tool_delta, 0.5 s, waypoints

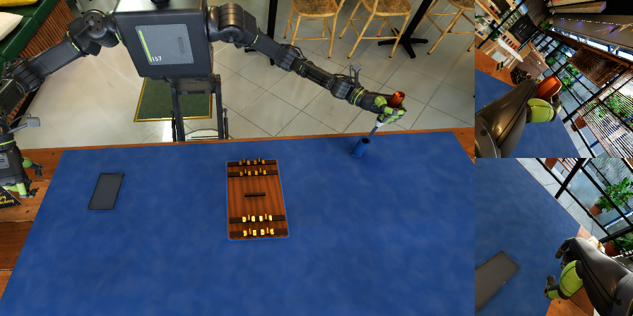R -616 632 314, 0 100 1, 20 1 -98, 25, tips 16 19 106, 17 74 107, 6 43 74, -10 40 66, -21 39 60. L 465 550 471, 1 -5 -100, -99 15 -2, 0, tips 35 -65 102, 20 -38 67, 6 -37 67, -9 -33 62, -22 -31 60. Base. Camera 824, -2 85 53, 100 2 0

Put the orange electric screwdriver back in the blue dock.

R500500500500500500499t500500500i500500500m500500500r500500500l500499499 L453510496501499499500t500499500i501492490m499490493r498489493l500492488 B500500500
